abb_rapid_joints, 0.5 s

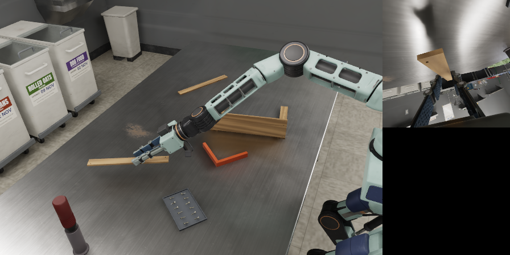R joints 16 76 55 75 40 -18 87, 820 253 78, 75 40 -53, -46 89 3, 30. Torso joints 302. Base. Camera 194 940 859, 40 -70 -59, -89 -46 -6
MoveAbsJ [16.3,76.5,54.9,75.4,40.2,-17.7,87.2], vmax, fine, tool0;
g_MoveTo 29.9;
Set_torso [301.9];
Set_base [0.0,0.0,0.0];

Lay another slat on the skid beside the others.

MoveAbsJ [36.0,72.4,61.9,96.0,33.4,-21.6,91.0], vmax, fine, tool0;
g_MoveTo 16.2;
